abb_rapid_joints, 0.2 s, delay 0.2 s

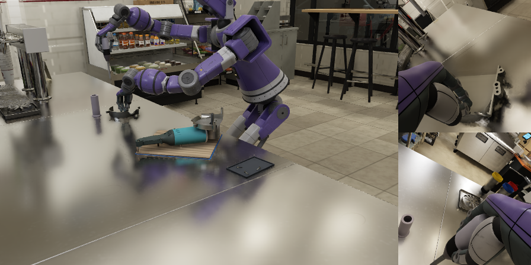R joints 121 48 -64 74 68 -81 22, 660 -308 321, 0 0 -100, 100 0 0, 25, tips 16 25 125, 24 63 126, 7 65 125, -10 43 55. L joints 84 3 -49 58 63 -64 -38, 601 -94 39, 2 -6 -100, -31 95 -7, 0, tips 16 -51 119, 21 -57 125, 4 -51 123, -12 -57 121. Torso joints 380. Base. Camera 788 1755 572, -28 -90 -34, -95 30 -2
T_ROB_R: MoveAbsJ [120.5,47.6,-64.1,73.6,67.9,-81.1,22.2], vmax, fine, tool0;
T_ROB_R: g_MoveTo 24.8;
T_ROB_R: Set_thumb [15.7,24.6,124.8];
T_ROB_R: Set_index [24.1,63.3,125.6];
T_ROB_R: Set_middle [6.7,65.4,125.5];
T_ROB_R: Set_ring [-10.0,43.2,55.3];
T_ROB_L: MoveAbsJ [83.9,2.6,-48.7,58.1,62.6,-63.5,-38.0], vmax, fine, tool0;
T_ROB_L: g_MoveTo 0.0;
T_ROB_L: Set_thumb [16.1,-51.2,119.4];
T_ROB_L: Set_index [21.2,-57.4,124.9];
T_ROB_L: Set_middle [4.1,-51.0,123.4];
T_ROB_L: Set_ring [-11.7,-57.2,120.8];
Set_torso [380.2];
Set_base [0.0,0.0,0.0];

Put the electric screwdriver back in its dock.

T_ROB_R: MoveAbsJ [120.7,47.6,-64.0,73.6,67.9,-81.2,22.2], vmax, fine, tool0;
T_ROB_R: g_MoveTo 9.7;
T_ROB_R: Set_thumb [19.0,56.6,113.8];
T_ROB_R: Set_index [21.1,46.4,119.5];
T_ROB_R: Set_middle [5.6,47.4,115.6];
T_ROB_L: MoveAbsJ [83.9,2.6,-48.6,58.1,62.6,-63.6,-38.0], vmax, fine, tool0;
T_ROB_L: g_MoveTo 0.5;
T_ROB_L: Set_thumb [17.8,-62.4,113.7];
T_ROB_L: Set_index [20.1,-43.2,118.9];
T_ROB_L: Set_middle [4.4,-48.2,122.0];
T_ROB_L: Set_ring [-11.7,-55.7,119.9];
Set_base [0.0,0.0,2.0];
